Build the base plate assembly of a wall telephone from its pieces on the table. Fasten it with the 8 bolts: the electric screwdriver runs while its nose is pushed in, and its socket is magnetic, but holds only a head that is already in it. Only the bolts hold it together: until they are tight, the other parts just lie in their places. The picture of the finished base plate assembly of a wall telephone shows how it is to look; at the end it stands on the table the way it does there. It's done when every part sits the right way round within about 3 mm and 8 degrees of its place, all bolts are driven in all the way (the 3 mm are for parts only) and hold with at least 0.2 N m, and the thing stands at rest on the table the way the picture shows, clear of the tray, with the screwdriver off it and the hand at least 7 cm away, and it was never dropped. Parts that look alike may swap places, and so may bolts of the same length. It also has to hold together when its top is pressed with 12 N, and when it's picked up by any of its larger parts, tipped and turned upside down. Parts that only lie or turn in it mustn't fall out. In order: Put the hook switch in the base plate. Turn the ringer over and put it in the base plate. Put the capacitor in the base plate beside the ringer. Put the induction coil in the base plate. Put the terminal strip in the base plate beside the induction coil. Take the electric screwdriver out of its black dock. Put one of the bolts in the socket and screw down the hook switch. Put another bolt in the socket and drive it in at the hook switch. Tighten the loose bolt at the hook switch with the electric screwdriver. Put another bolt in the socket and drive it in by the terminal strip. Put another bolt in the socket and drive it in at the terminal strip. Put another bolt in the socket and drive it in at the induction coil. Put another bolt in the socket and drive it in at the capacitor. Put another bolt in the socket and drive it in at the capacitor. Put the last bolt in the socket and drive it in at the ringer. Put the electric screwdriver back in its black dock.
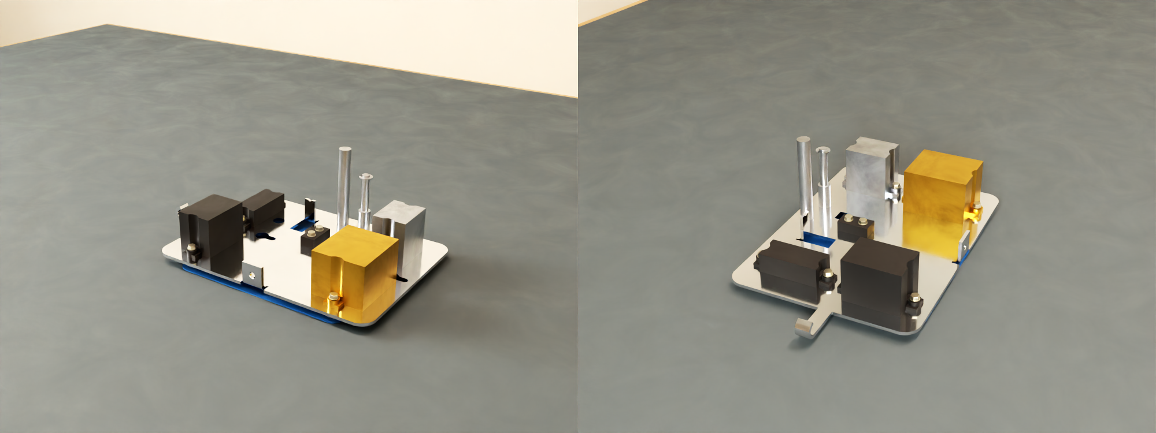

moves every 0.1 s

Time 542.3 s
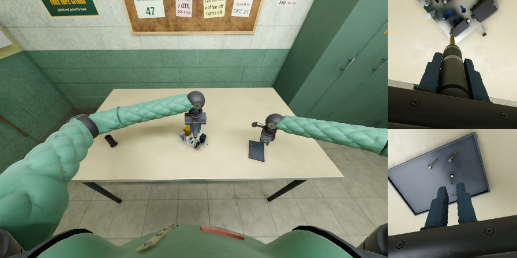C548 R604674369500600499545501589014e681572279 L499642371500600499600500501030e377601340 E499547

hold
hold
hold
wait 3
R499498499500500500503
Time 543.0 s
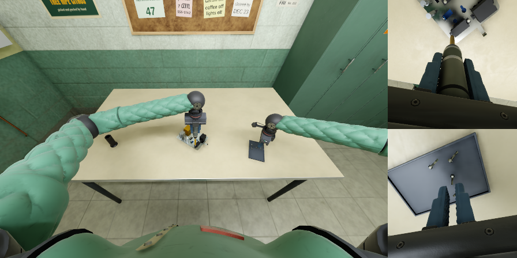C548 R604675369500600499545501589011e681572279 L499642371500600499600500501030e377601340 E499547

hold
R499498499500500500497
hold
hold
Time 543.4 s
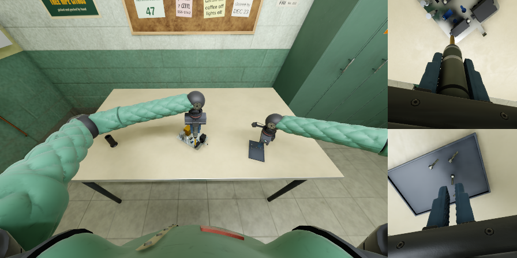C548 R604674369500600499545501589010e681572279 L499642371500600499600500501030e377601340 E499547

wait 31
L499499499
hold
L499501498
L499502498
